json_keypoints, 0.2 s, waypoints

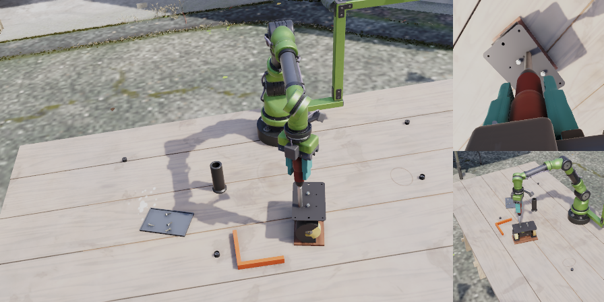R 474 -32 237, 1 0 -100, -65 -76 -1, 35. Camera 1516 -245 1210, -77 2 -64, 11 99 -11
{"arm": {"points": [472.8, -32.5, 356.7, 491.4, -11.6, 236.9, 456.0, -53.1, 236.5]}}

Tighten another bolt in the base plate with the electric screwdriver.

{"arm": {"points": [473.4, -32.3, 359.9, 487.9, -15.3, 239.9, 458.8, -49.4, 239.9]}}
